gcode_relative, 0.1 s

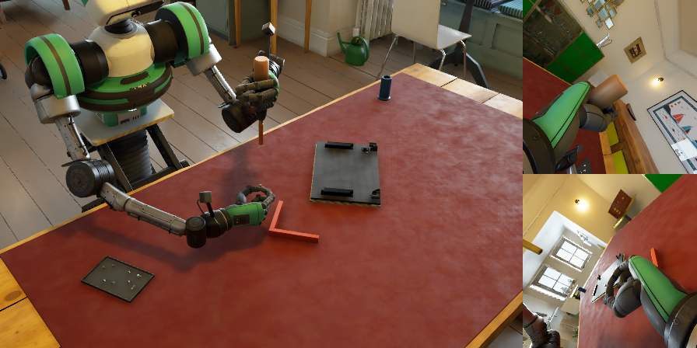R 550 98 871, -50 86 8, 86 51 -5, 0, tips 18 39 106, 19 52 108, 6 44 70, -10 41 62, -22 40 57. L 556 29 1175, 5 -100 4, -100 -5 0, 0, tips 14 -45 121, 23 -45 124, 5 -46 123, -9 -34 67, -21 -35 66. Base. Camera 1409 -653 1720, -62 54 -58, 66 75 0

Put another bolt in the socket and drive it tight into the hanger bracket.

T1 G91 G1 X-0.3 Y0.6 Z0.5 A0.3 B0.3 C-0.1 S0.0
